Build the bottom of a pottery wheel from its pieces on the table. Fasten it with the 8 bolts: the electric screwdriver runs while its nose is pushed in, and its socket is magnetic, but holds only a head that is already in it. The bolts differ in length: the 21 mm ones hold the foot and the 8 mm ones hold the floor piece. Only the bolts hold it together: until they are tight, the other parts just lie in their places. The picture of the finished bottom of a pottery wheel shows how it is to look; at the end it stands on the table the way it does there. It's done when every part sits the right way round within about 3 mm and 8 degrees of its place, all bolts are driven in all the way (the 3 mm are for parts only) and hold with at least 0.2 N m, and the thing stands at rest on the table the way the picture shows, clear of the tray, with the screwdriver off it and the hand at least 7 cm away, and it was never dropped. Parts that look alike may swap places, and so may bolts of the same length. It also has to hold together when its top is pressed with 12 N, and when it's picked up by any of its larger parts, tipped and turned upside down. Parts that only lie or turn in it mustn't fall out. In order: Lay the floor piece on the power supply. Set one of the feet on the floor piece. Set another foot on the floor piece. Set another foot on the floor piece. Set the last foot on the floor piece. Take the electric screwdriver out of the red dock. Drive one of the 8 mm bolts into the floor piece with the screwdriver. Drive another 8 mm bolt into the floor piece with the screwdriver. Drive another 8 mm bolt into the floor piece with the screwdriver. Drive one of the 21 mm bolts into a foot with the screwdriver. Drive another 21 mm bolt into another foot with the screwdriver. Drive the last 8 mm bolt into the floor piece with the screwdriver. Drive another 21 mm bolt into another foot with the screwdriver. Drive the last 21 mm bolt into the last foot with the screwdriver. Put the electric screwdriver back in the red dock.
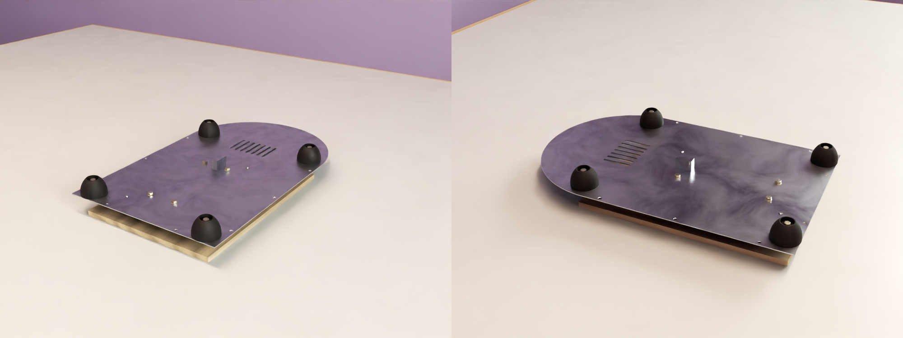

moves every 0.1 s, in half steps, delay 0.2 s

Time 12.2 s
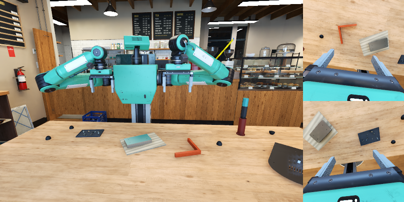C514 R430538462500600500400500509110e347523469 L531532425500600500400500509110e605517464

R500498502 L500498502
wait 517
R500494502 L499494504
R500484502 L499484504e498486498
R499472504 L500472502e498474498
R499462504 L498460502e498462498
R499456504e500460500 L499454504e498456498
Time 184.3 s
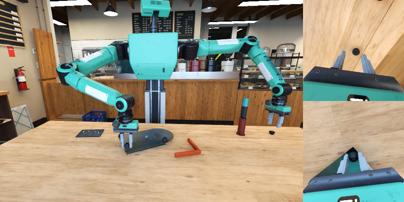C514 R470597410500600500400500509027e391511449 L686591457500600500485500599046e667468517

hold
hold
hold
hold
hold
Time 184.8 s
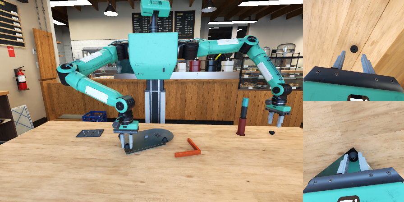C514 R471597410500600500400500509027e391511449 L688591459500600500485500599046e667468518

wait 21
R498500502
R497508504
R497516504
R497514504
R498508502
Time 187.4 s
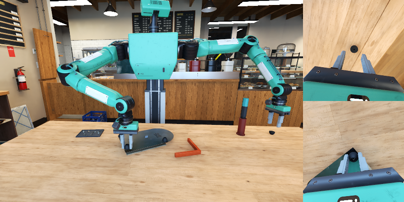C514 R470598410500600500400500509027e391512449 L688591459500600500485500599046e667468518

hold
R500500500500500500515
hold
hold
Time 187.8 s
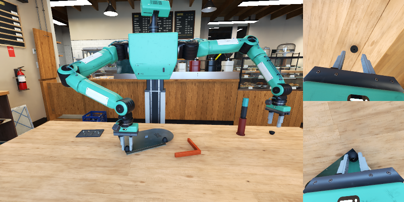C514 R470600410500600500400500509028e392513449 L688591459500600500485500599046e667468518

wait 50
L500498502
L500504502
L499514504
L499530504
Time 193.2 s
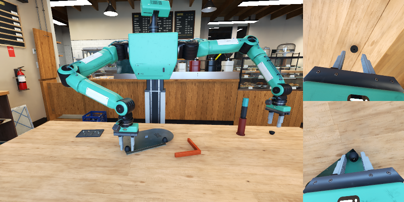C514 R470600410500600500400500509042e392513449 L688592459500600500485500599046e667468518

L501542506
L501542504
L499534504
L498524502
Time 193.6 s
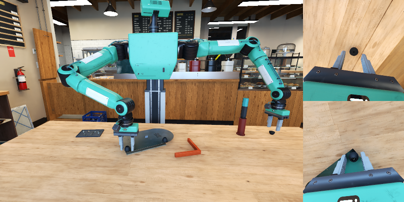C514 R470600410500600500400500509042e392513449 L688599459500600500485500599046e667470514

L497518504
L498512502
L498506502
hold
